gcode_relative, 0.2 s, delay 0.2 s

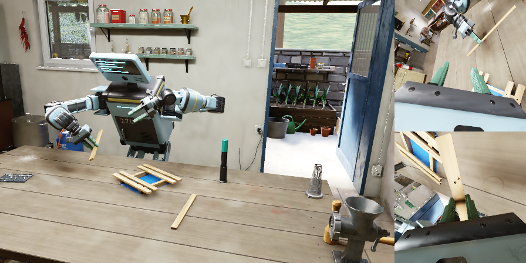R 497 -60 157, -40 52 -75, 12 -79 -61, 24. L 495 175 340, 37 -78 -50, -69 13 -71, 52. Base. Camera 1918 851 691, -94 -22 -26, -24 97 3

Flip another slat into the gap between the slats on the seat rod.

T1 G91 G1 X3.8 Y18.5 Z18.3 A5.5 B5.2 C-1.2 S0.1
T2 G91 G1 X-3.8 Y-6.2 Z8.3 A-2.5 B-1.4 C0.2 S52.1
